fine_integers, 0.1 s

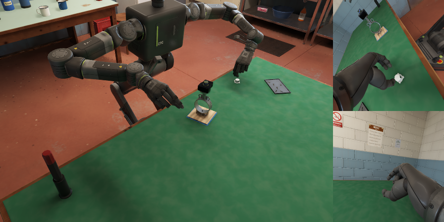R 530 -343 286, 74 30 -59, 67 -41 62, 20, tips 15 22 124, 15 71 125, 7 43 74, -10 41 66, -22 39 60. L 358 333 68, 1 0 -100, -17 99 0, 37, tips 15 -21 125, 24 -72 125, 6 -73 125, -10 -40 66, -21 -39 60. Base. Camera 1007 -841 835, -57 52 -64, 67 74 0
52970,-34310,28587,21066,15610,12816,1989,1501,2235,12375,1530,7120,12520,652,4327,7365,-999,4057,6591,-2161,3924,5984,35757,33290,6830,-2698,31243,-24,3690,1473,-2059,12465,2402,-7216,12505,625,-7283,12519,-984,-3964,6565,-2081,-3901,5977,0,0,0

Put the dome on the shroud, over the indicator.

52984,-34327,28577,21086,15607,12812,2006,1512,2213,12377,1525,7102,12516,646,4357,7352,-1001,4107,6512,-2155,3973,5927,35580,34127,5072,-2857,31259,78,3640,1482,-2061,12469,2400,-7222,12503,622,-7289,12516,-986,-3966,6558,-2060,-3901,5997,-11,-13,2
